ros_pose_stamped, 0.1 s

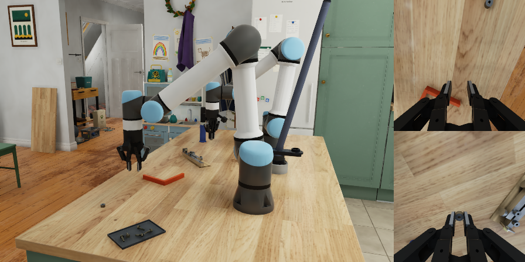R 379 -210 106, 0 -1 -100, 35 94 -1, 15. L 540 421 107, 0 0 -100, 98 17 0, 30. Camera -58 1540 522, 28 -94 -21, -96 -29 1
right_pose: {position: {x: 0.3794, y: -0.2095, z: 0.1064}, orientation: {x: 0.177, y: 0.984, z: -0.007, w: 0.003}}
right_gripper: {position: 0.0152}
left_pose: {position: {x: 0.5400, y: 0.4208, z: 0.1075}, orientation: {x: -0.643, y: -0.766, z: 0.001, w: 0.000}}
left_gripper: {position: 0.0304}

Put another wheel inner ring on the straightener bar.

right_pose: {position: {x: 0.3904, y: -0.1555, z: 0.1034}, orientation: {x: 0.177, y: 0.984, z: -0.002, w: 0.000}}
right_gripper: {position: 0.0004}
left_pose: {position: {x: 0.5509, y: 0.4729, z: 0.1025}, orientation: {x: -0.643, y: -0.766, z: 0.000, w: 0.001}}
